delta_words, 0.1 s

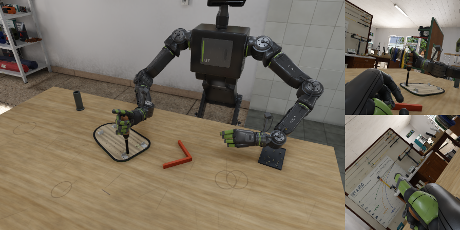R -176 534 744, 23 -7 -97, -97 -14 -22, 0, tips 66 95 80, 21 40 77, 5 34 70, -11 35 72, -29 49 76. L 218 639 841, -73 43 53, 68 52 52, 3, tips 18 -34 107, 18 -60 108, 6 -44 74, -10 -40 66, -22 -39 60. Base. Camera 728, 0 54 84, 100 0 0

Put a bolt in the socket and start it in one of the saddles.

R up 2 near 1t498500501i500500497m500502497r500501497l500500499 L right 0 close 1t500499500i500501500m500500500r500499499l500500500 B500500500
